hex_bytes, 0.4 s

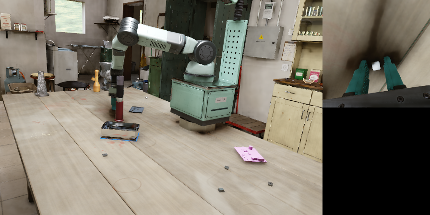R -246 408 1409, 0 100 0, 30 0 96, 32. Camera 420, 2 27 96, 100 -8 0

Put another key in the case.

8027FB7F87F97FD80AB40
